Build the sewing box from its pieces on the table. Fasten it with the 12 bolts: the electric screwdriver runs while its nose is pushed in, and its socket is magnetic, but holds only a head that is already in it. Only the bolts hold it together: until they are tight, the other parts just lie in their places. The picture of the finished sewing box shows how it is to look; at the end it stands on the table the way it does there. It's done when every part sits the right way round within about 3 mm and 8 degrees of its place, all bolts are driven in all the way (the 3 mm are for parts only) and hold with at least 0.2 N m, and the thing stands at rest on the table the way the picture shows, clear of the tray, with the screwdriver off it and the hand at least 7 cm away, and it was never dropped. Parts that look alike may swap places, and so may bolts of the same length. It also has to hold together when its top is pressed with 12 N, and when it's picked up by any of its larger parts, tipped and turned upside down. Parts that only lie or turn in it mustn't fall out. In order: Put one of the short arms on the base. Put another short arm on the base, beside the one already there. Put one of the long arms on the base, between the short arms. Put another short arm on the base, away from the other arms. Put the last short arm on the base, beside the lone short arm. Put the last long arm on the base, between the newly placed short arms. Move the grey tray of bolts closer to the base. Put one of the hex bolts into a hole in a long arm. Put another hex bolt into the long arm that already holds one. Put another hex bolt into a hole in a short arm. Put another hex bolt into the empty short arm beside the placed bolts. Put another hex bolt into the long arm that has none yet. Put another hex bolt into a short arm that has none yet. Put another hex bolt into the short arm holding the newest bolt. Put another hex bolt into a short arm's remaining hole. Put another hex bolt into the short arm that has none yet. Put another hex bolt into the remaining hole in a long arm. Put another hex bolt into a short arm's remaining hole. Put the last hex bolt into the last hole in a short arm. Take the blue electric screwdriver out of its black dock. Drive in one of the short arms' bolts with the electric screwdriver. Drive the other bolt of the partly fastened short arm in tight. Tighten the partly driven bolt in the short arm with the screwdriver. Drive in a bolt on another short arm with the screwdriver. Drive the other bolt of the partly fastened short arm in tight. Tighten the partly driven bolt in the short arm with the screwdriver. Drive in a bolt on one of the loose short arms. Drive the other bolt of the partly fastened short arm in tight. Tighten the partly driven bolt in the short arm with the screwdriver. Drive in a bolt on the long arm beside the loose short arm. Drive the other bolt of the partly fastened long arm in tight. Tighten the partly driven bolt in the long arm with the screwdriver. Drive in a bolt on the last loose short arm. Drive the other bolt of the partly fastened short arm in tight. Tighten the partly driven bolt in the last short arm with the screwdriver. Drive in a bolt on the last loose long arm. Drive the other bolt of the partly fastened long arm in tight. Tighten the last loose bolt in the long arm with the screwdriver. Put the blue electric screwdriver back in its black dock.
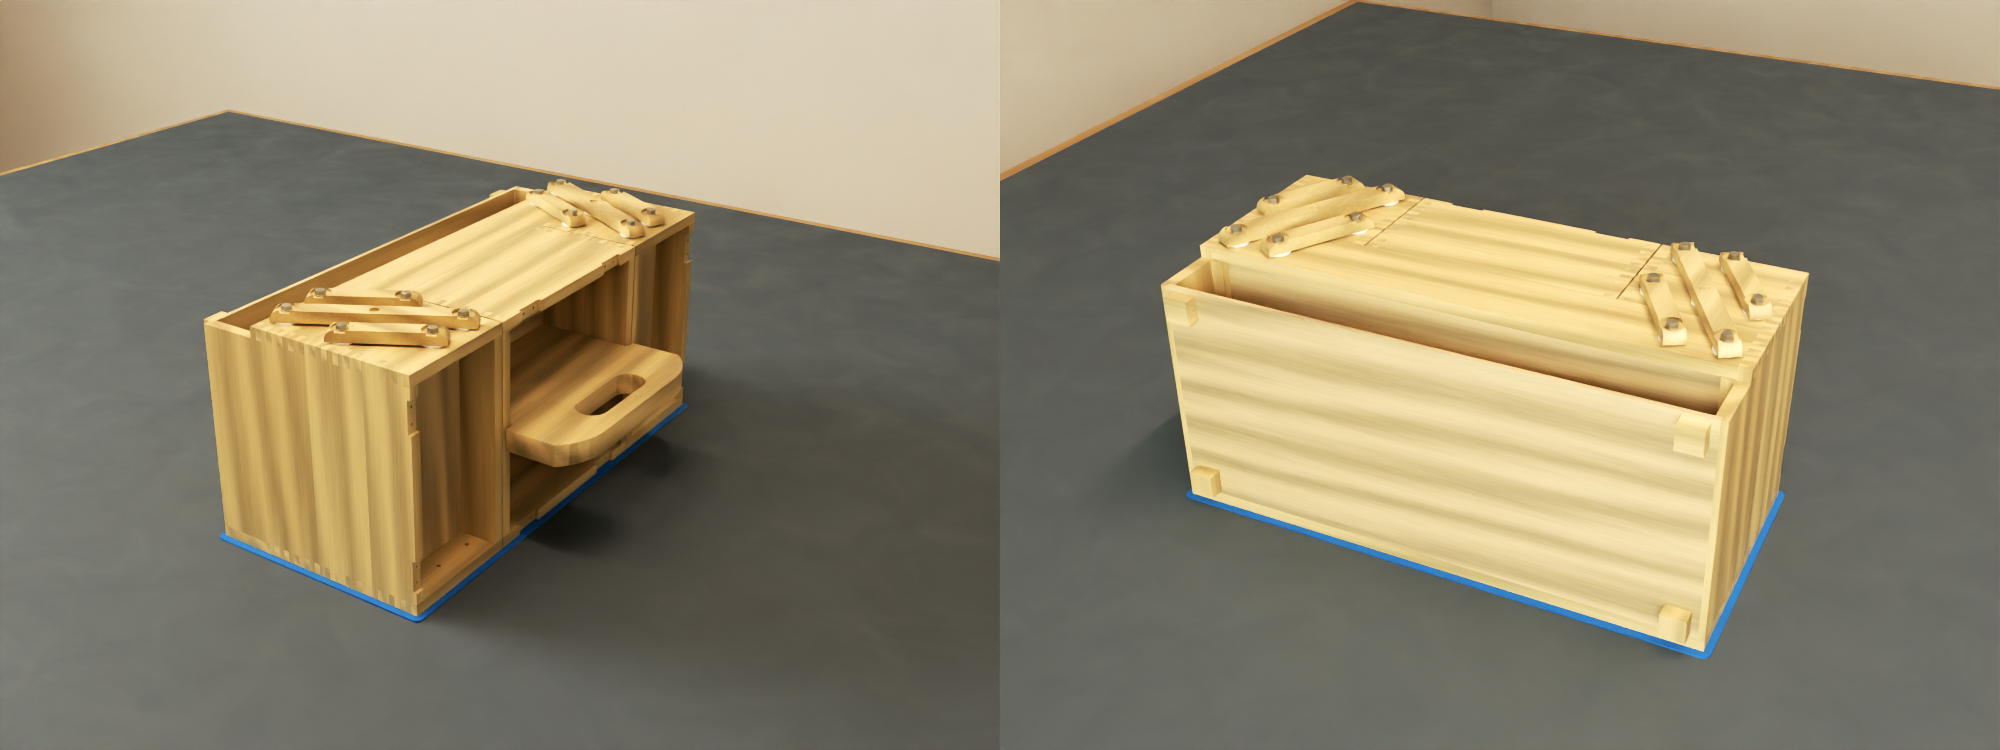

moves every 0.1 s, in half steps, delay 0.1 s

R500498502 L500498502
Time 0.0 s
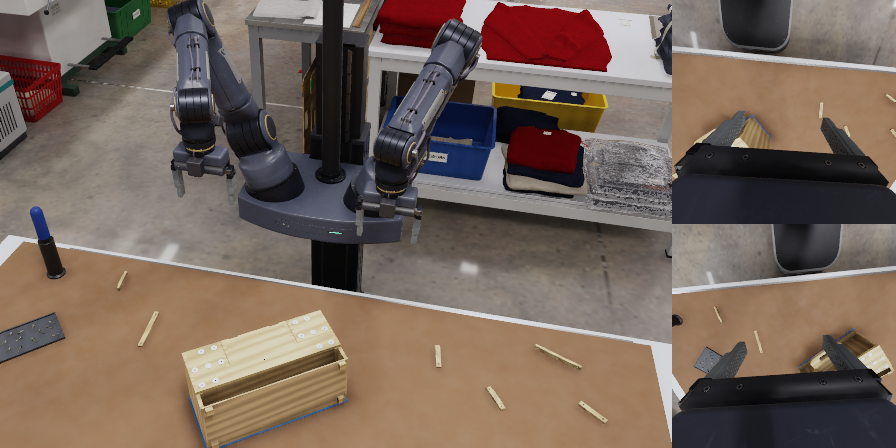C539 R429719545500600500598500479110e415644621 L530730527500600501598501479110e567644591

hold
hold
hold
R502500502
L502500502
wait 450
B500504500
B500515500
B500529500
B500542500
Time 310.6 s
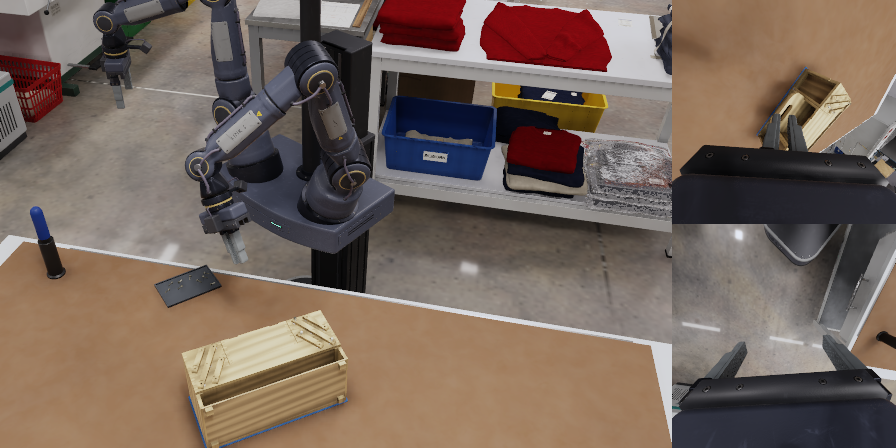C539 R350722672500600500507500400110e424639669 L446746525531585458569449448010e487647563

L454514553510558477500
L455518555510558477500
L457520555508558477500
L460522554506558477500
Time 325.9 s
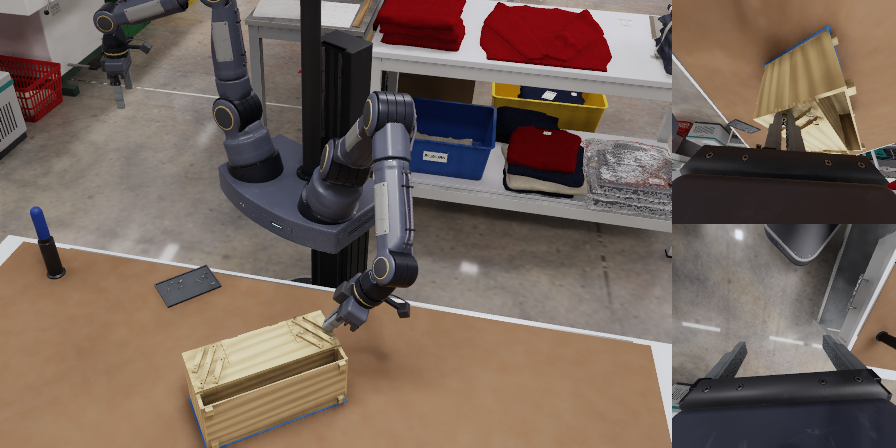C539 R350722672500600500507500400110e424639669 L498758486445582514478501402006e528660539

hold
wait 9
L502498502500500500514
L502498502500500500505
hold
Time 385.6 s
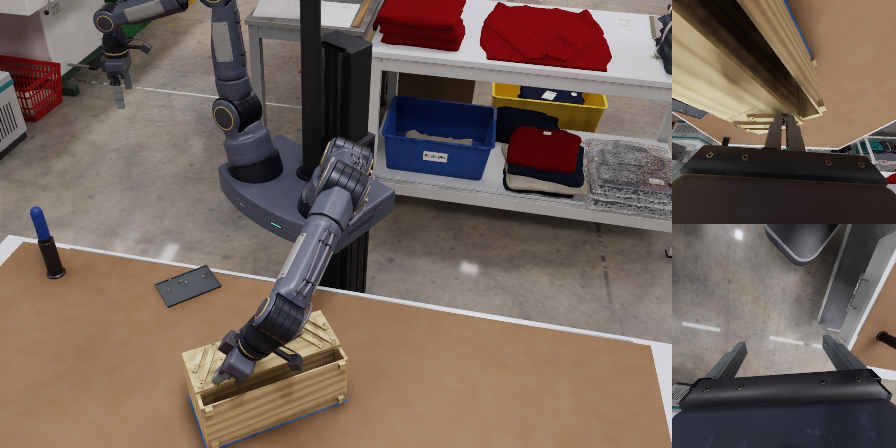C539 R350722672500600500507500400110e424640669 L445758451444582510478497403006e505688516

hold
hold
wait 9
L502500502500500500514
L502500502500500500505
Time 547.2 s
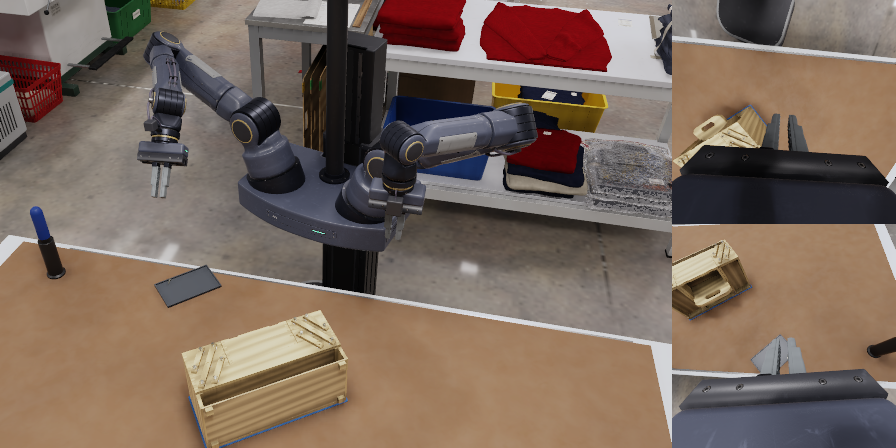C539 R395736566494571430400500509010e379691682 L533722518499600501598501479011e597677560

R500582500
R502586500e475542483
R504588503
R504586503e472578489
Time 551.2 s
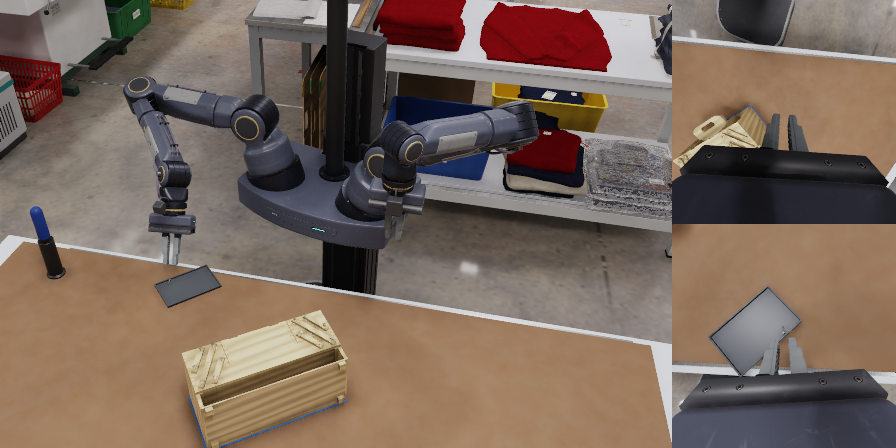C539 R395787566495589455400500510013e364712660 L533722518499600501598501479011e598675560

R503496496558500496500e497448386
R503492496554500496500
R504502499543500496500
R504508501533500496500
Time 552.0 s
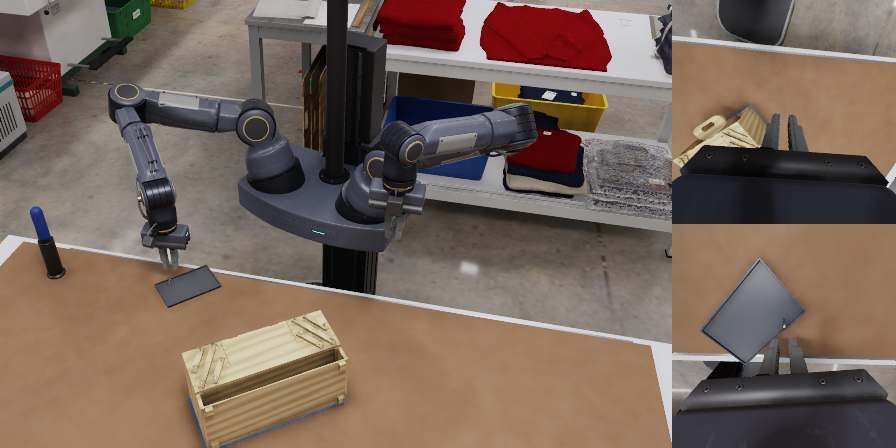C539 R395790565500600500400500510013e364706632 L533722518499600501598501479011e598677560

R500502500500500500500
hold
hold
hold
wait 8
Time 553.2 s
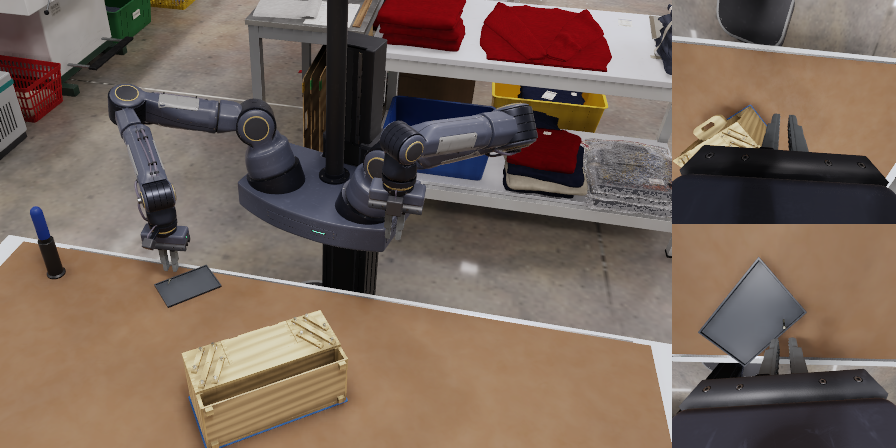C539 R395790565500600500400500510013e364706632 L533722518499600501598501479011e598677560

hold
R500500502
R498502498500498500500
R498504491500496500500
R497510483500494500500
R496514479500494500500
R497516483500494500500
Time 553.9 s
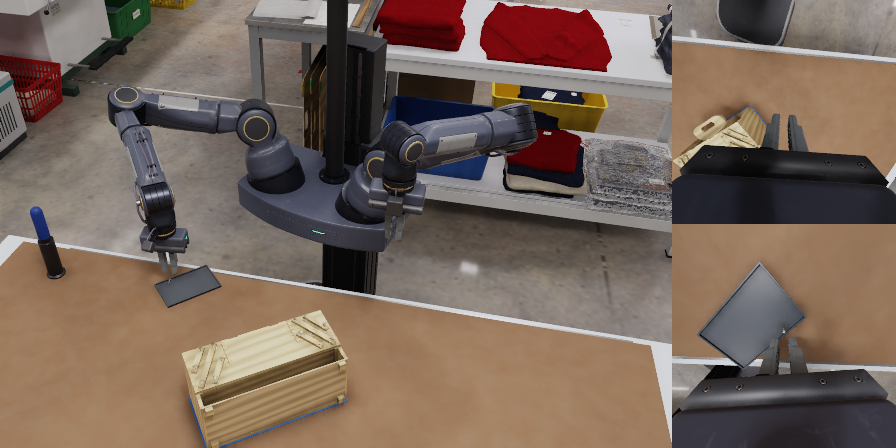C539 R395791563500600500400500507013e364708630 L533722518499600501598501479011e598677560

R498514489
R499510496
R500506500
hold
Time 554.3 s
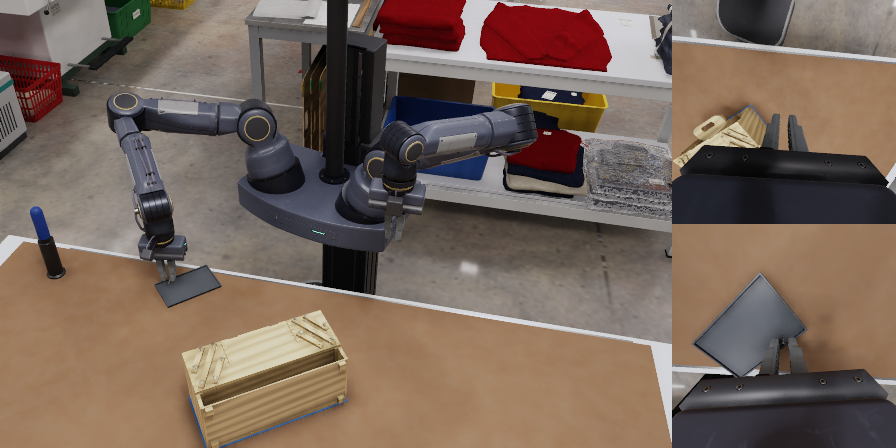C539 R394794560500600500400500504013e364710627 L533722518499600501598501479011e598677560

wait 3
R500500500
hold
hold
R502500502
R502502502
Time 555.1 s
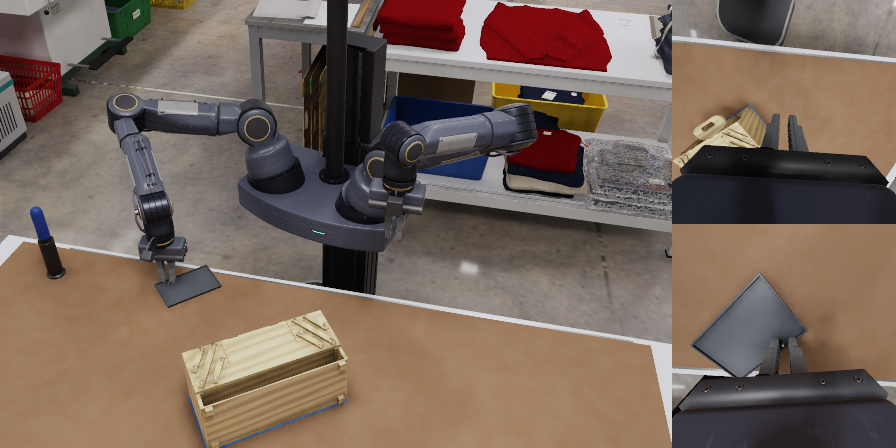C539 R394795560500600500400500504013e364710627 L533722518499600501598501479011e598677560

R500502500
hold
R500502500
hold
R500498502
hold
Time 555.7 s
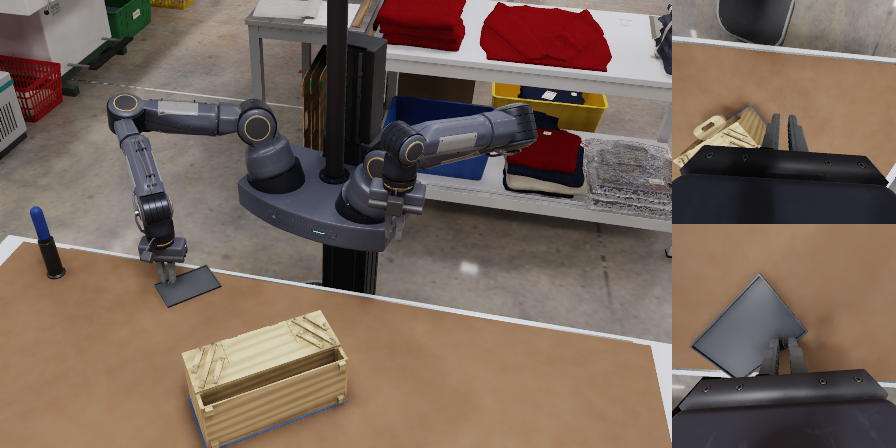C539 R394795559500600500400500504013e364711627 L533722518499600501598501479011e598677560

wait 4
R502500500500500500497
hold
hold
hold
R502498502500498500497
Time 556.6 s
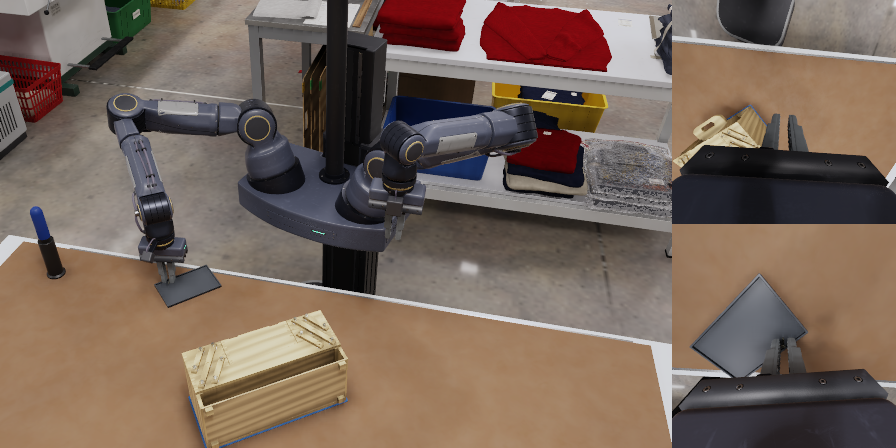C539 R394795559500600500400500504010e364711627 L533722518499600501598501479011e598677560

hold
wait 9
R500498502
R500496502
R500488500
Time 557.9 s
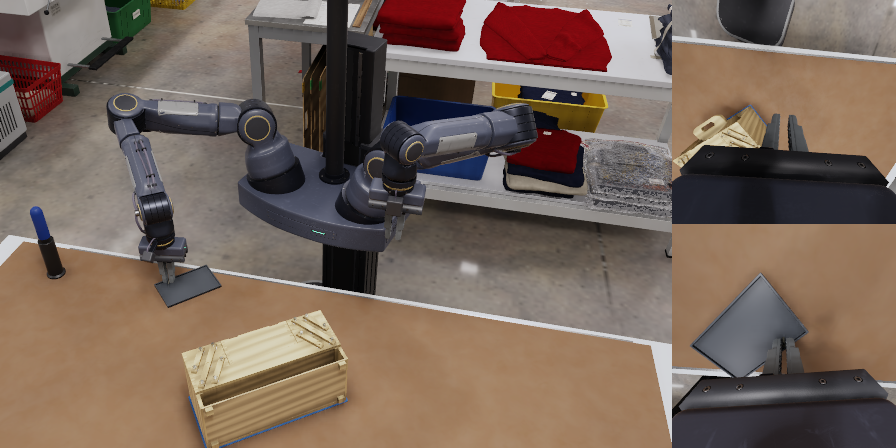C539 R394795559500600501400500504007e364710627 L533722518499600501598501479011e598677560

R503478496498496500500
R505474493500492500500
R508474487500490500500
R511482486500490500500
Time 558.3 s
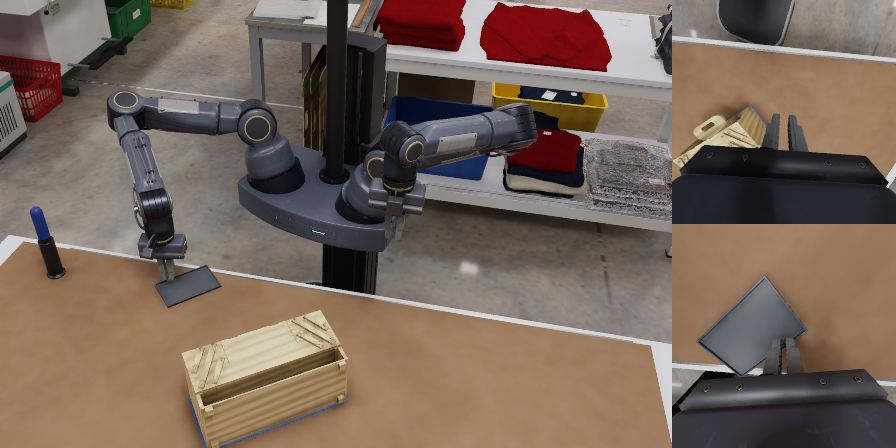C539 R395791558500600500400500500007e365708626 L533722518499600501598501479011e598677560

R508494487500492500500
R505504493500494500500
R502510498
R502510500
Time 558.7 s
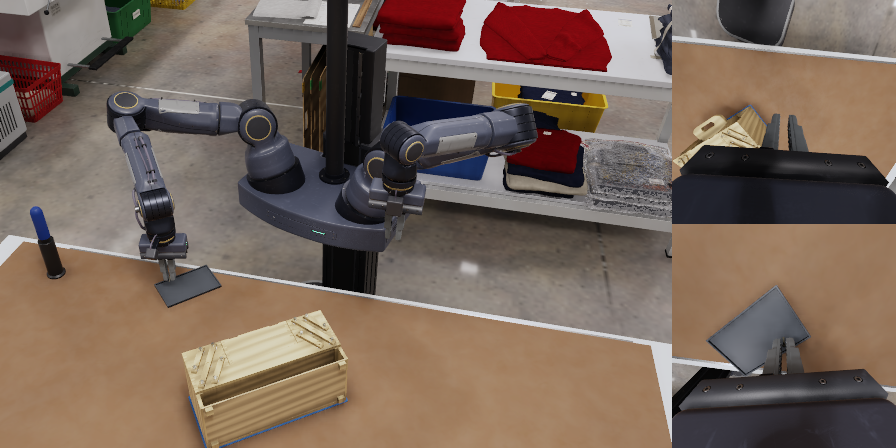C539 R396790556500600500400500494007e365708623 L533722518499600501598501479011e598677560

R502506500
hold
R500500502
hold
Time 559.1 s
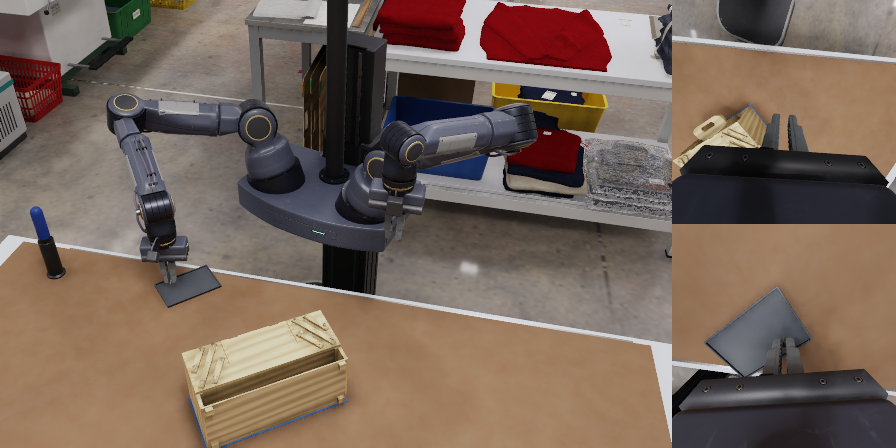C539 R396792556500600500400500494007e365709623 L533722518499600501598501479011e598677560

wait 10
R502500502
R502504502
R500506502
R500508502500498502500
R500508502
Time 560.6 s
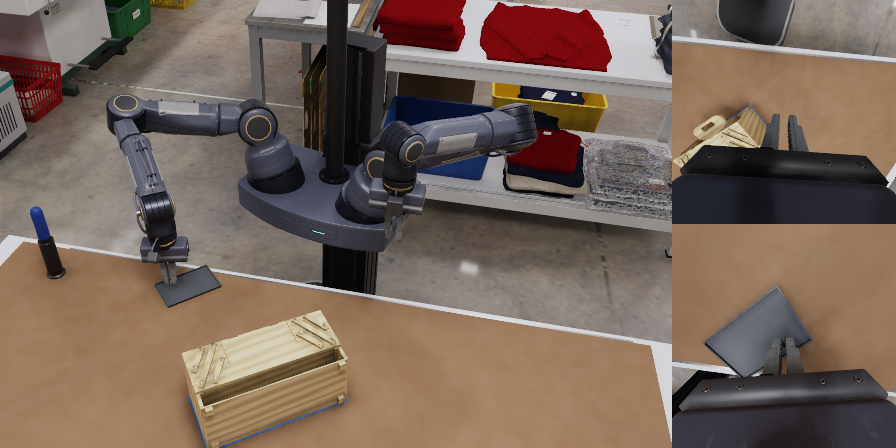C539 R396793556500600500400500494007e365709623 L533722518499600501598501479011e598677560

R502508502e498512498
R500508500
R500506500
R500504502500500500505
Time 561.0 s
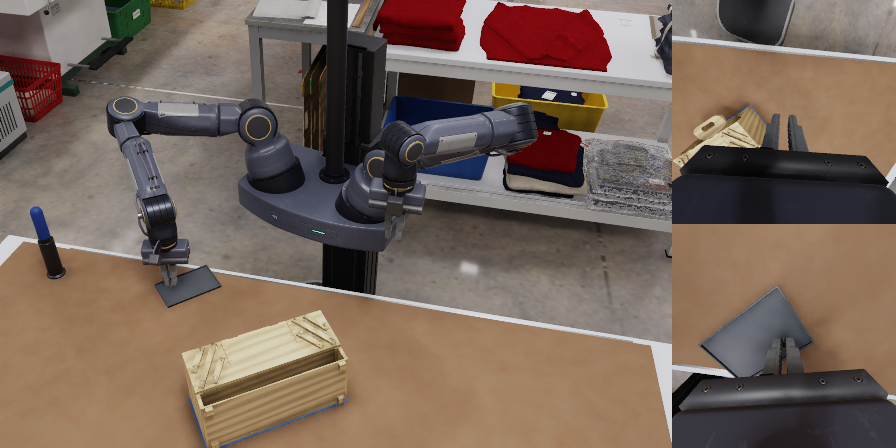C539 R396795556499600500400499494007e365711622 L533722518499600501598501479011e598677560

hold
R500500502
hold
hold
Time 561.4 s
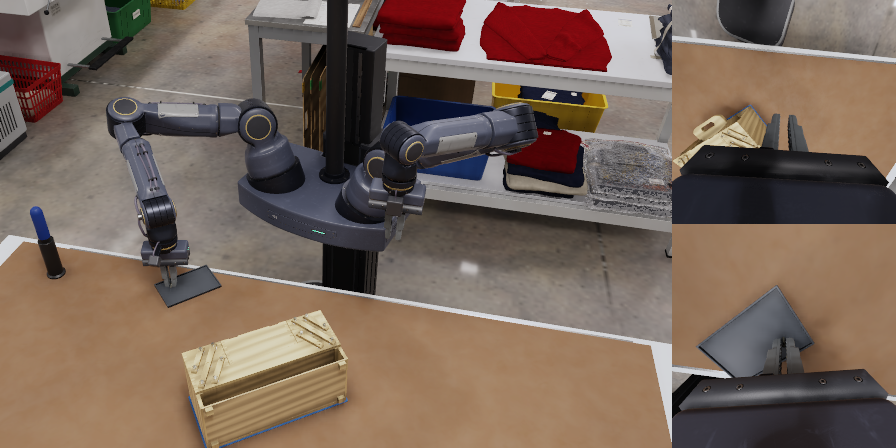C539 R396795556499600500400499494007e365711622 L533722518499600501598501479011e598677560

hold
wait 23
R500494502500502500500
R500490502500506500503
R500484500498514500500
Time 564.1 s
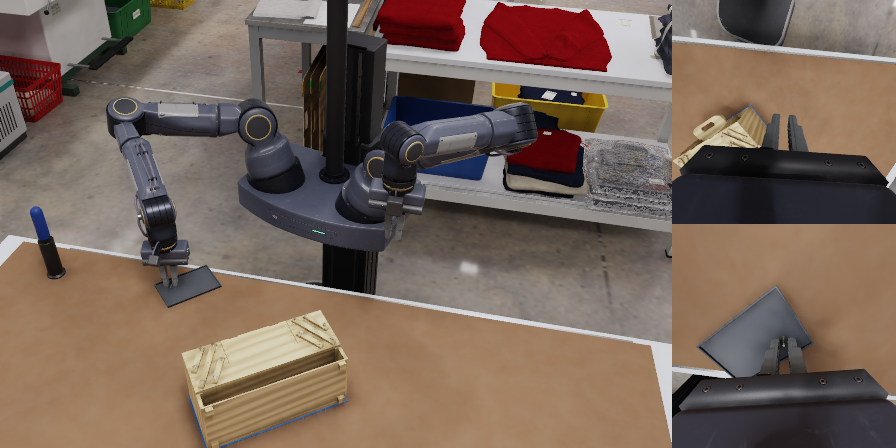C539 R396794556499600500400499495012e365710623 L533722518499600501598501479011e598677560

R502480500496526499500
R502480502494540499495
R500482502494552499500e499492514
R500486502492558499500
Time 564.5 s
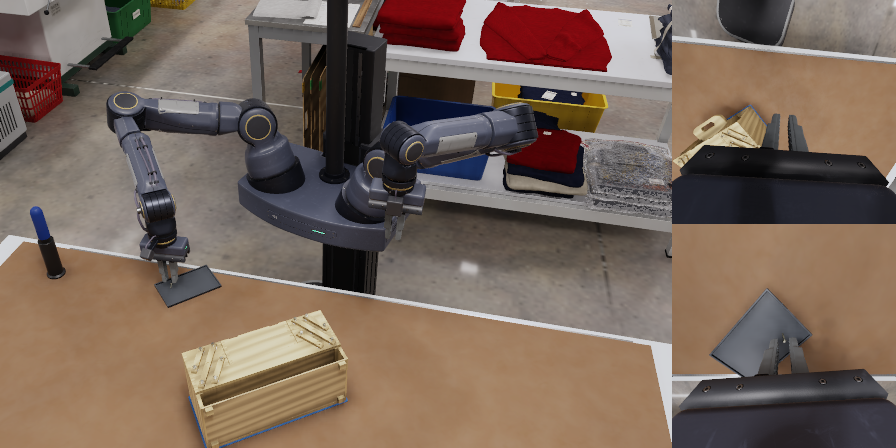C539 R396791556500600497403500523015e365708625 L533722518499600501598501479011e598677560

R500486500492558497505
R502486500493560495500e497490514
R502488502493562495500
R500490502491560494500
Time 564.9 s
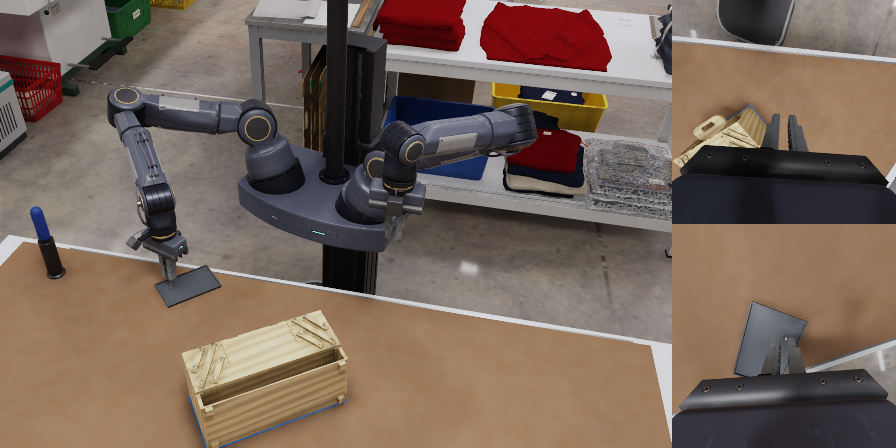C539 R396788555500600492422505562010e365705628 L533722518499600501598501479011e598677560

R500490502491560494500e499496516
R502488500493560493500
R502488500494560491500
R500486502492560490500e499492516
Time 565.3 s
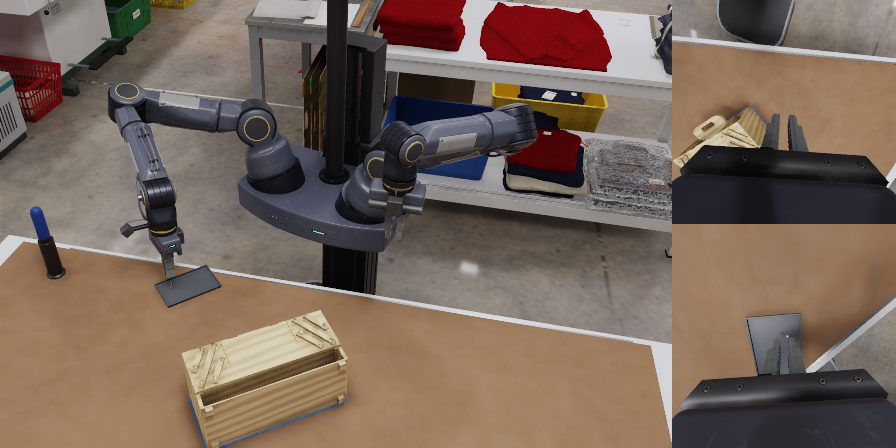C539 R396786555500599486457513589010e365703631 L533722518499600501598501479011e598677560

R499488504494558491500
R500488502494558489500
R500488500492560488500e501494516
R502486502492560486500
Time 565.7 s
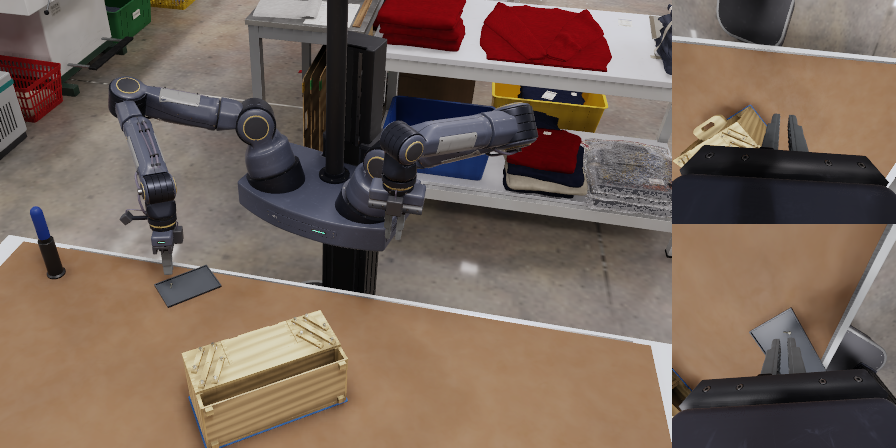C539 R396784555500598481494519598010e365702633 L533722518499600501598501479011e598676560

R502486502492560486500
R499488504493558484500e499494516
R501490504493558484500
R499488504493560484500e501498516
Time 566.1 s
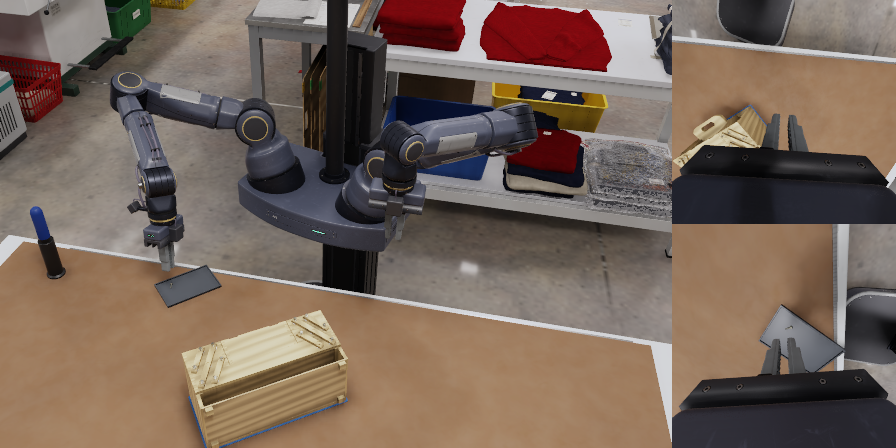C539 R396781556501597475543522588010e365700638 L533722518499600501598501479011e598676560

R502488502493560482500
R502486502493558482500
R499488504493556482500
R499488504493556480500e501498518
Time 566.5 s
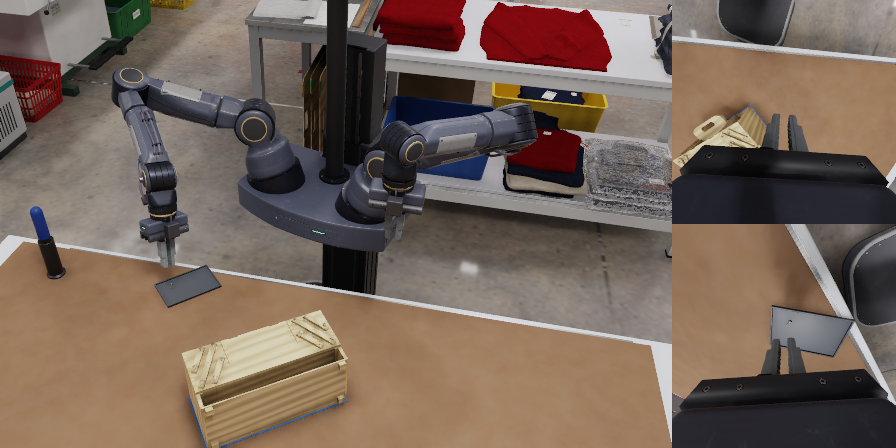C539 R396779556501595469578519560010e366698642 L533722518499600501598501479011e598677560

R501488506494556479500
R501488506494556479500
R501488506494558479500e503496519
R501490506494558477500
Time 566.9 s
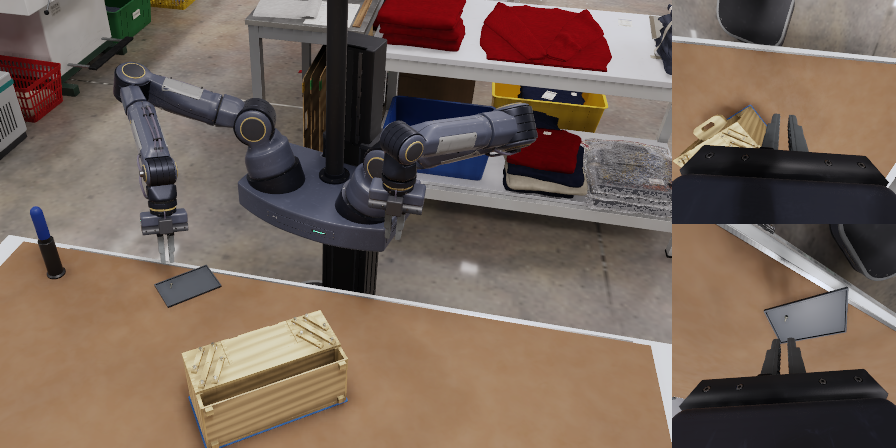C539 R396776557502593464597507521010e366697646 L533722518499600501598501479011e598677560

R501492506494556477500
R498494510494556477500e502500525
R500494510492554476500
R500496512493554474500
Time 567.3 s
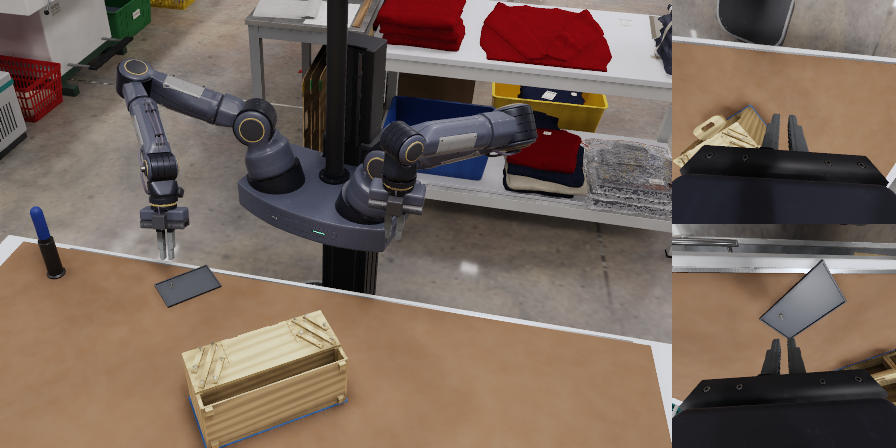C539 R396775558502592460599492485010e367697650 L533722518499600501598501479011e597677560

R500498510495554473500e500508524
R500502510495554473500
R501504508493554472500
R501506508493554472500e498518520
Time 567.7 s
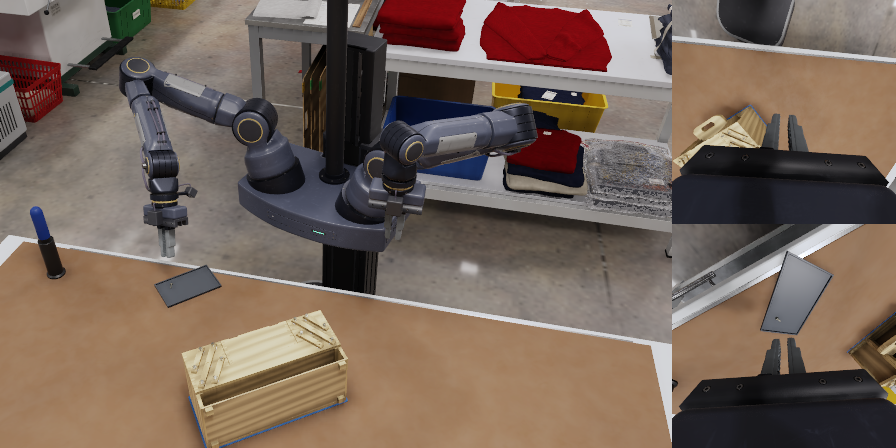C539 R396775560502589454579470446010e367698656 L533722518499600501598501479011e597677560

R501506506495554471500
R501506504495552471500
R501508504494552468500e496532520
R501508504494550468500
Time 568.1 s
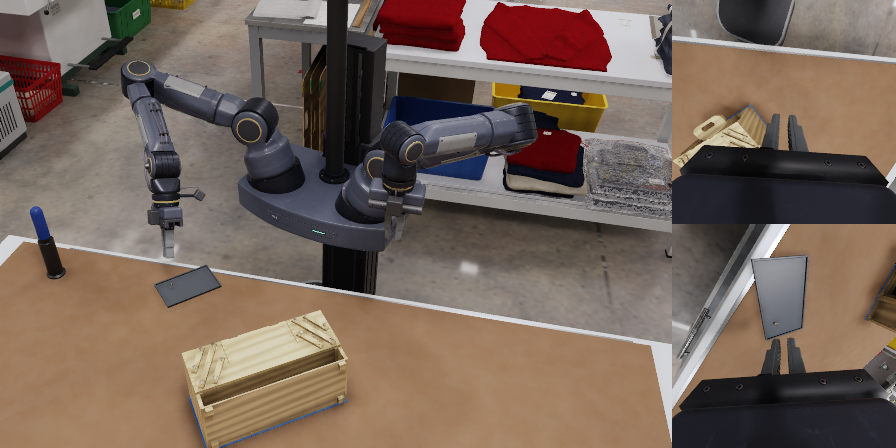C539 R396777561503586449543453423010e366704660 L533722518499600501598501479011e598677560

R501508504494552468500
R501508504494550468500
R501508504494550466500
R501510504494550464500
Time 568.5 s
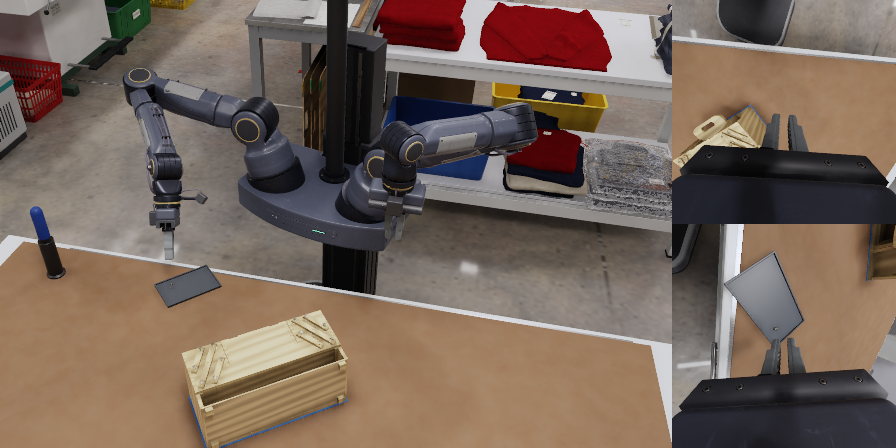C539 R396779562503583444501444417010e366711665 L533722518499600501598501479011e598676560

R501510504494550464500e502556523
R500508502494548464500 Le498502500
R500508502494548464500
R502510502495548462500
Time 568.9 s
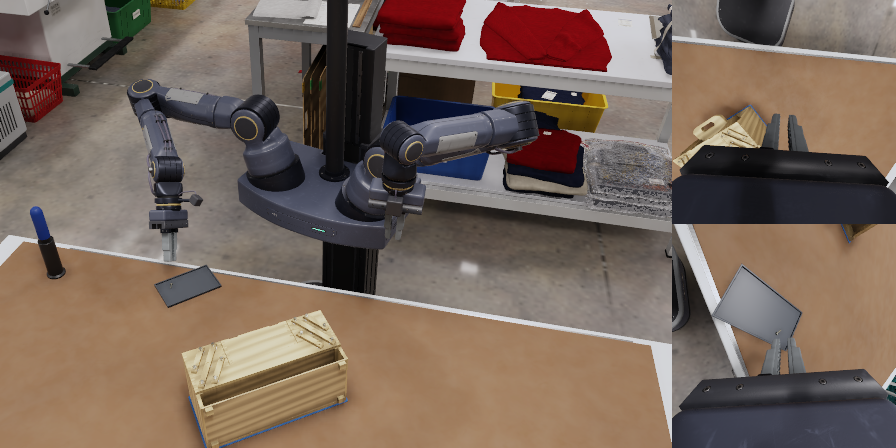C539 R396782562504580440462446425010e366720669 L533722518499600501598501479011e598675560

R502506502495548462500
R500510502495546462500
R500510502495546462500e520576522
R500508502495546460500e535612521
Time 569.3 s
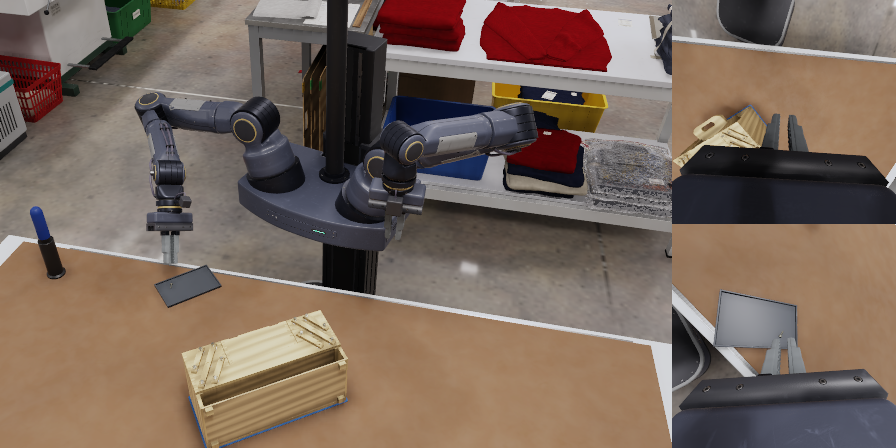C539 R396784562504576435422462451010e370737675 L533722518499600501598501479011e598677560

R502508502495544460500e550634515
R500508500497540463500e564644506
R500508500496536467500e584656487
R500512502497532471500e598650475
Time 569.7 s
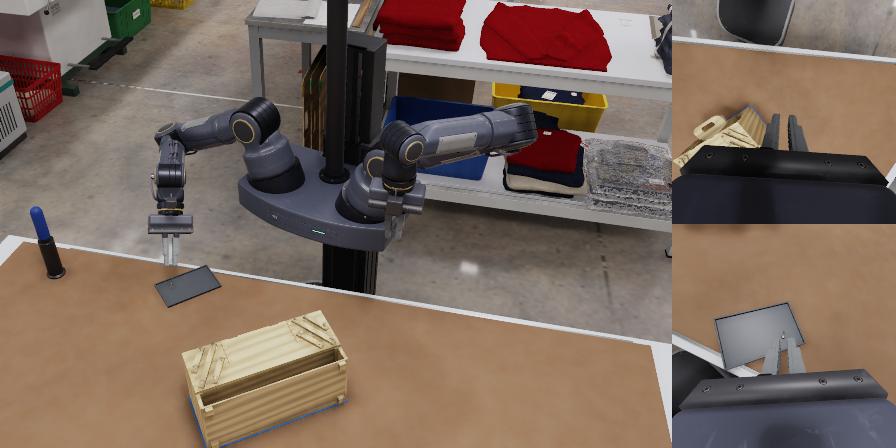C539 R396786562504573431404485478010e384768676 L533722518499600501598501479011e598677560

R502516502497528473500e599626469
R500518502497520481500
R498518502499510492500
R498512502500504498500
